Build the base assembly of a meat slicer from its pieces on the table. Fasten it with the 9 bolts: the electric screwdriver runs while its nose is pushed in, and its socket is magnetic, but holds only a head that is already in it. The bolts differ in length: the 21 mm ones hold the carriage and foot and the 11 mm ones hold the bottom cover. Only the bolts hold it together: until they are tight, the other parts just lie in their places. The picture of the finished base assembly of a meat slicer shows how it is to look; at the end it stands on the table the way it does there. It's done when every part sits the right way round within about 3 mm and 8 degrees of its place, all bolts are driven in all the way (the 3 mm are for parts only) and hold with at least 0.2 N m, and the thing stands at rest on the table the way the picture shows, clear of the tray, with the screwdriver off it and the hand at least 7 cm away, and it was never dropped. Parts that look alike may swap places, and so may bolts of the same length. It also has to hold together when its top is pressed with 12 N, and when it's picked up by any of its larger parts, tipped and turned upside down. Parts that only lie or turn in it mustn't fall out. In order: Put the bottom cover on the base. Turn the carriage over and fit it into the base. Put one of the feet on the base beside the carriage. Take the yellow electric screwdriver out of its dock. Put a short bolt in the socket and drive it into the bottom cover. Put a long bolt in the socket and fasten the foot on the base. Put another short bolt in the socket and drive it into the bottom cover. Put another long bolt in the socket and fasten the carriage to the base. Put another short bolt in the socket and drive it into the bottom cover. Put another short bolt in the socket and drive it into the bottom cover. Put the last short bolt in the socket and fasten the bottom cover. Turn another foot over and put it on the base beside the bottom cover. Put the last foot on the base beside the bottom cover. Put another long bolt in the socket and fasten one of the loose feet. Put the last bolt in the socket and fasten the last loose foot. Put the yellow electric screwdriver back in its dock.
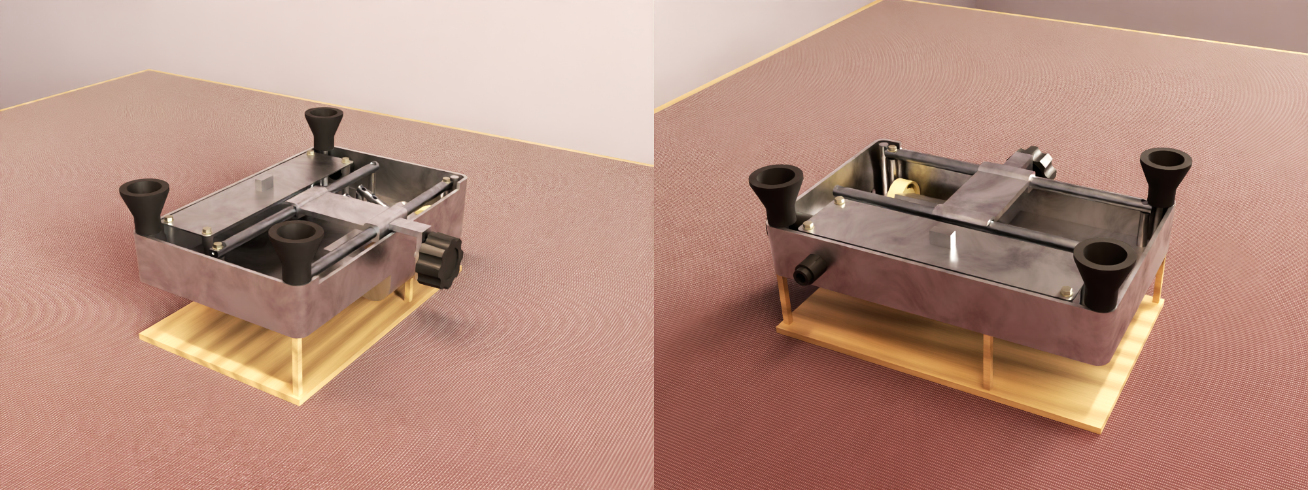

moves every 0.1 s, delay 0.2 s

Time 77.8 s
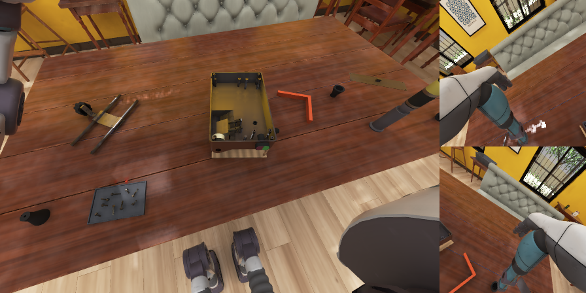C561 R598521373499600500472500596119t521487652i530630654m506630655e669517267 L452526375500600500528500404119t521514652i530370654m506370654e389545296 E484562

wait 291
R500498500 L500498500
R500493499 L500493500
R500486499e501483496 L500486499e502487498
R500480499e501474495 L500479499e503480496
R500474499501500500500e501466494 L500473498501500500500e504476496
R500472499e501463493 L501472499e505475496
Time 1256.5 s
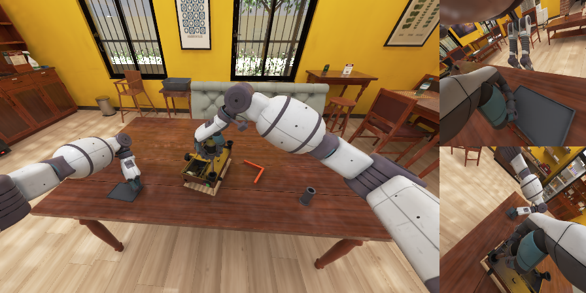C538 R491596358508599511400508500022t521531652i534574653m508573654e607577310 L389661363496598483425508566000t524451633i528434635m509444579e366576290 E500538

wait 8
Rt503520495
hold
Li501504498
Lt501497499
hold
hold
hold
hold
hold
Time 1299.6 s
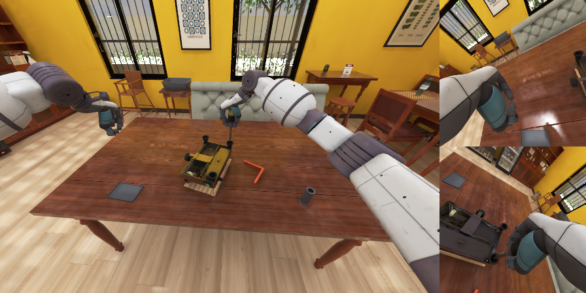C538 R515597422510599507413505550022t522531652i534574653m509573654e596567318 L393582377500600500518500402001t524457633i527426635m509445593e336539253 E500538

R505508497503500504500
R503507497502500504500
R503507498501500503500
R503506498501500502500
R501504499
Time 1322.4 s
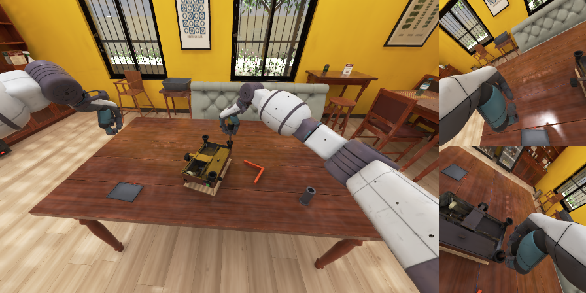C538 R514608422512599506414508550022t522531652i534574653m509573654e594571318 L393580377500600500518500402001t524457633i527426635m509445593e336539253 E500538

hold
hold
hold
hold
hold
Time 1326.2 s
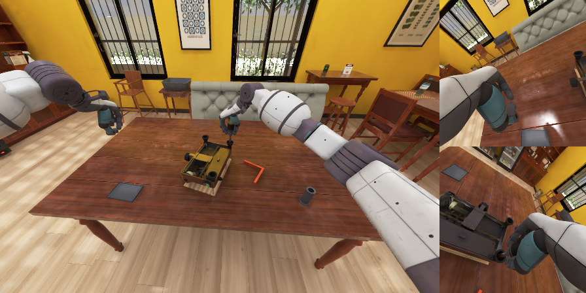C538 R514608422512599506414508550022t521531652i534573653m508574654e594571318 L393580377500600500518500402001t524457633i527426635m509445593e336539253 E500538

hold
Rt505521494
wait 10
R500504501
R500505501
hold
hold
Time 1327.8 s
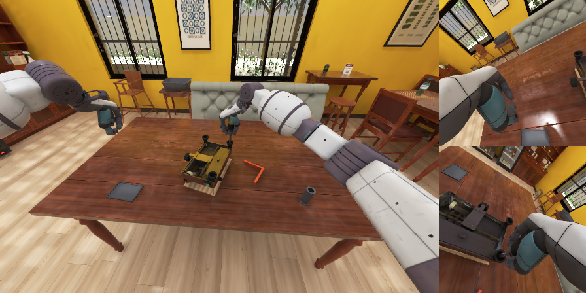C538 R514609422512599506414508550022t521531652i534573653m508574654e594571318 L393580377500600500518500402001t524457633i527426635m509445593e336539253 E500538

R501505501i498491497m500493497
hold
hold
Ri498490496
hold
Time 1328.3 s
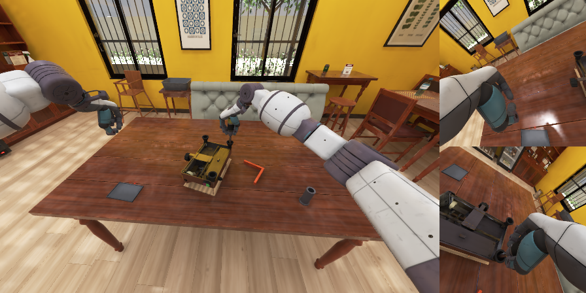C538 R514609422512599506413508550022t522531652i534573653m508574654e594571318 L393580377500600500518500402001t524457633i527426635m509445593e336539253 E500538

R500506501
hold
hold
R501505500
hold
Re489524497
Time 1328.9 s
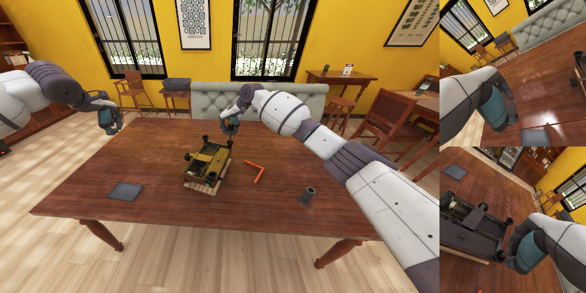C537 R514609422512599506414508550022t522531652i534573653m509574654e594572318 L393580377500600500518500402001t524457633i527426635m509445593e336539253 E500538

hold
Rt503521494
hold
Ri498491497
hold
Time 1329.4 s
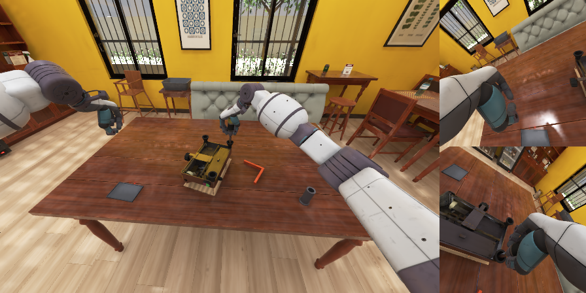C538 R514609422512599506413507549022t520531652i534572653m509574654e592577317 L393580377500600500518500402001t524457633i527426635m509445593e336539253 E500538

hold
hold
hold
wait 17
R500504501
R500502501
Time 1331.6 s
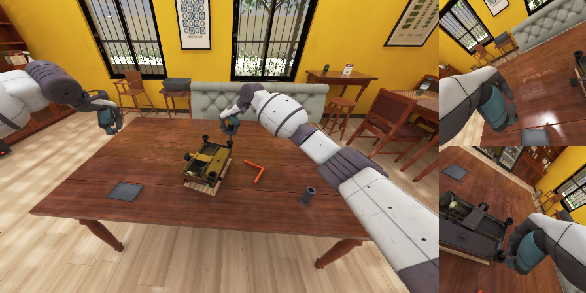C538 R514609422512599506414507550022t522531652i534573653m509574654e591577317 L393580377500600500518500402001t524457633i527426635m509445593e336539253 E500538

R500500501
R500496501
R500492500
R500486500
R500478500t502521495
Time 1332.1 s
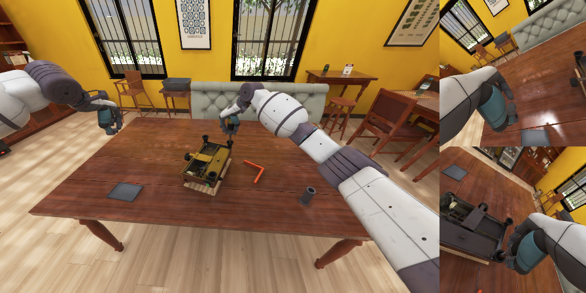C538 R514608422512599505414508550022t523531652i534573653m509574654e591576317 L393580376500600500518500402001t524457633i527426635m509445593e336539253 E500538

R500475499
R499481499
R499485500
R500490500
R500494500
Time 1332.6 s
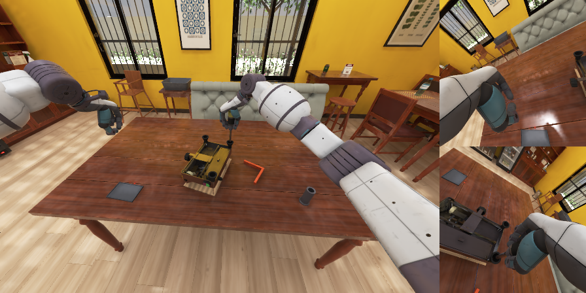C538 R514599422512599506414507550022t523531653i534573653m509574654e591573319 L393580377500600500518500402001t524457633i527426635m509445593e336539253 E500538

R500496500
hold
hold
hold
hold
hold
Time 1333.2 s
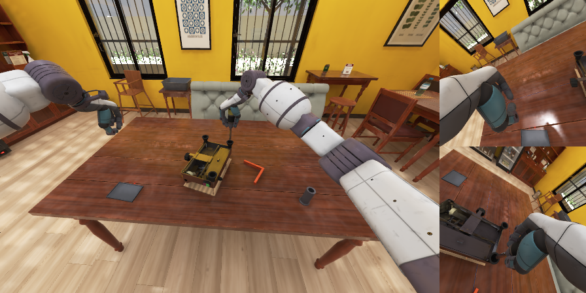C538 R514597422512599506414507550022t523531653i534573653m509574654e591571319 L393580377500600500518500402001t524457633i527426635m509445593e336539253 E500538

hold
hold
Rt501521494
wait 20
Rt501521494
hold
hold
hold
hold
hold
hold
hold
hold
hold
hold
hold
Rm500492496
hold
hold
hold
hold
Ri498491497
hold
hold
Rt500521494
hold
hold
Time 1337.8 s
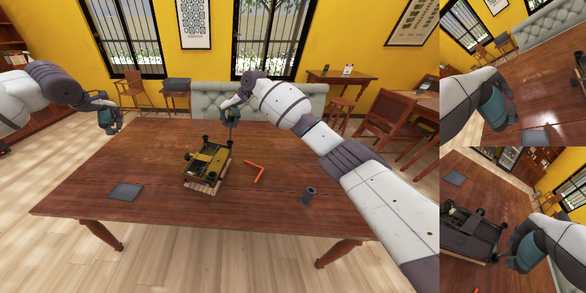C538 R514597422512599506414507550022t522531652i534573653m509574654e591571319 L393580377500600500518500402001t524457633i527426635m509445593e336539253 E500538

hold
hold
hold
hold
hold
hold
hold
hold
hold
hold
hold
hold
hold
Rt501521494
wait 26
R502497499
R505495497500501500500
R510490495500502500500
R516486492500503500500
R523483489500504500500
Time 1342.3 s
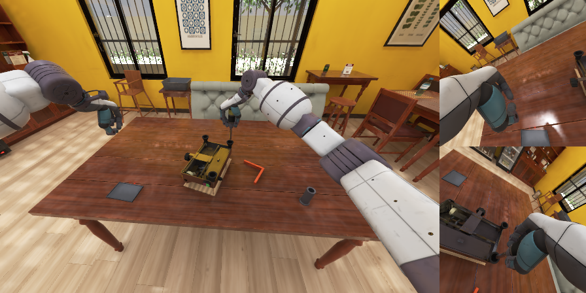C538 R515596421512599506414508550022t522531652i534573653m509574654e592571318 L393581377500600500518500402001t524457633i527426635m509445593e336539253 E500538

R530482485500506500500e530495488
R537485482500507500500
R542489479500508500500
R543496476499509500500
R544499475499509500500m499492496
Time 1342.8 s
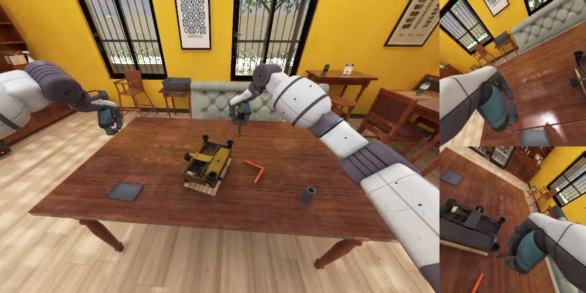C538 R528589415512599505419507558022t522531652i534573653m509574654e605570313 L393581377500600500518500402001t524457633i527426635m509445593e336539253 E500538

R543503474499509500500
R542506473499509500500e539504469
R541507472499510500500
R540507471499510500500
R539508470499509500500
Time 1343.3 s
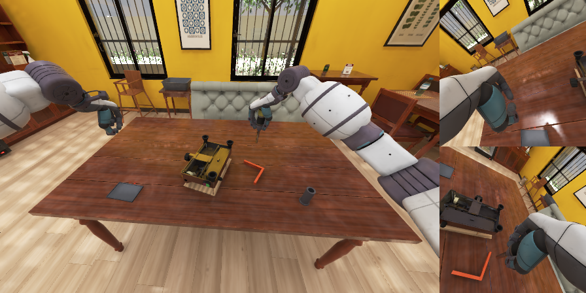C538 R550590402513599503429507570022t522531652i534573653m508574654e625574299 L393581377500600500518500402001t524457633i527426635m509445593e336539253 E500538

R539507470500509500500
R538507469500509500500
R536508469499509500500
R535507468499509500500e530492461
R534508467499509500500
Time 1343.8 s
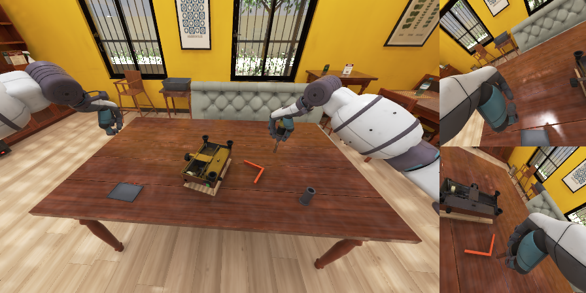C538 R571594387513599501442507581022t522531652i534573653m508574654e643575280 L393581377500600500518500402001t524457633i527426635m509445593e336539253 E500538

R533508466499509500500
R532508465499510500500
R531507465500510500500
R530508464500510500500
R528510465499509500500
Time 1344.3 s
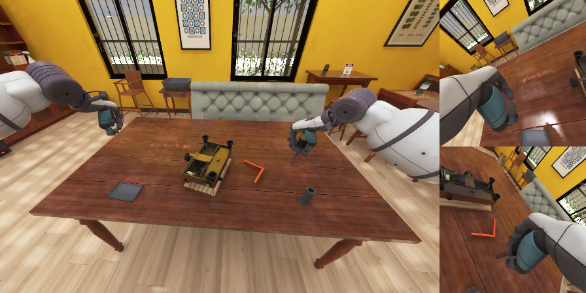C538 R588599370513599498456507590022t522531652i534573653m508574654e658570258 L393581377500600500518500402001t524457633i527426635m509445593e336539253 E500538

R525512467499508500500
R521514473499507500500
R515515479500505500500
R509514486500503500500
R505512493
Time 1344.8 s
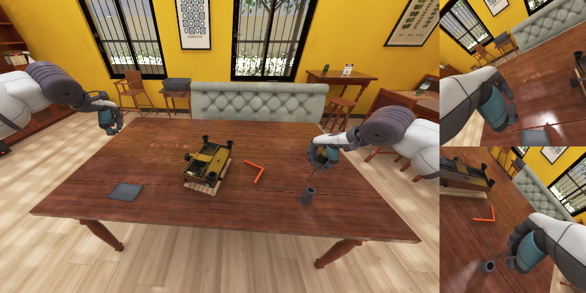C538 R603606352512599496472507596022t522531652i534573653m508574654e669558234 L393581377500600500518500402001t524457633i527426635m509445593e336539253 E500538

R502509498499501500500
R501506500
R500503500
R500501499
hold
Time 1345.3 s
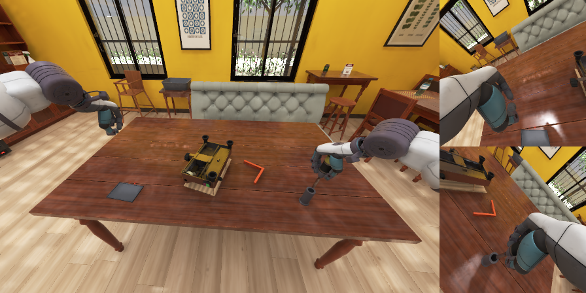C538 R605612349512599495474507596022t522531652i534573653m508574654e670557231 L393581377500600500518500402001t524457633i527426635m509445593e336539253 E500538

hold
hold
Rm500492497
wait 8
Rt500520494
hold
hold
hold
hold
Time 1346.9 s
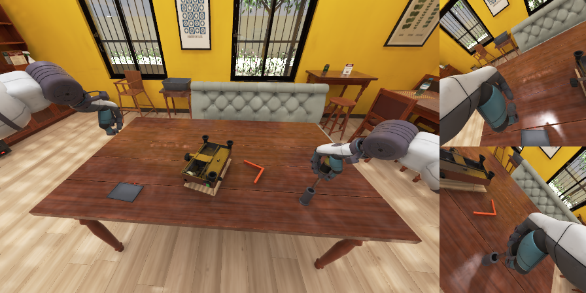C538 R605612349512599495474508596022t522531652i534573653m509574654e670557231 L393581377500600500518500402001t524457633i527426635m509445593e336539253 E500538

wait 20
R499500500m499492496
R498502500
R497505500499500500500
R497508500
R498511500
R499513499
R499515500
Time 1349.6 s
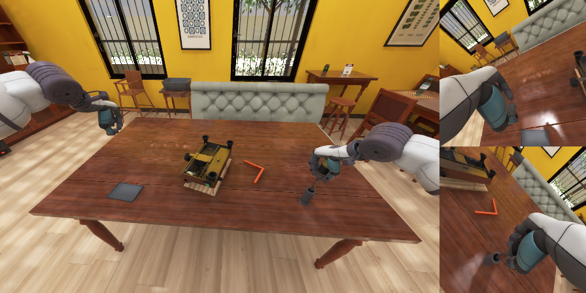C538 R604615349512599494474509596022t521531652i534573653m508574654e670558232 L393581377500600500518500402001t524457633i527426635m509445593e336539253 E500538

R499518500
R499522500
R500523500e500503501
R500523500 Le500498500
R500520500
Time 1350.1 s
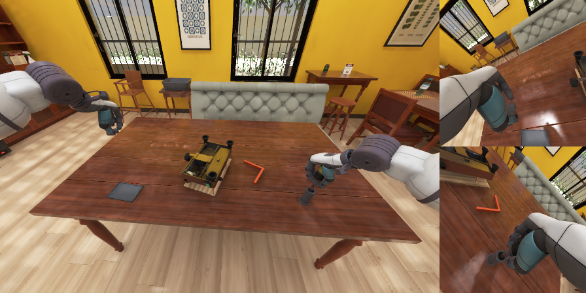C538 R604626349512599494474509596022t521531652i534573653m508574654e669561232 L393581377500600500518500402001t524457633i527426635m509445593e336539253 E500538

R500515499
R500511499
R500503500
hold
hold
